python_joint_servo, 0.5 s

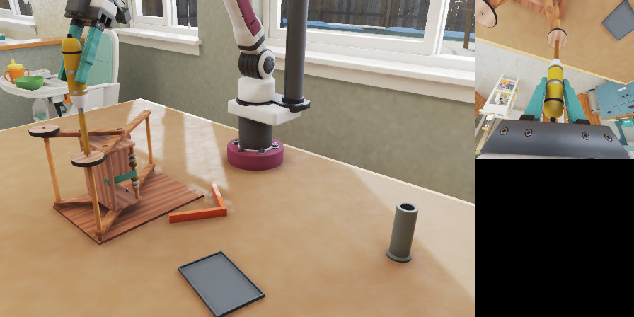R joints -3 23 73 -9 64 -33, 546 53 1109, 50 13 -86, -26 96 0, 31. Camera 865 758 1261, -66 -64 -40, -69 72 0
arm.servo_j([-0.048, 0.401, 1.266, -0.165, 1.112, -0.569])
arm.gripper.move(0.031)

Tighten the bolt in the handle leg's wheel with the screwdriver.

arm.servo_j([-0.048, 0.408, 1.245, -0.175, 1.138, -0.572])
arm.gripper.move(0.001)
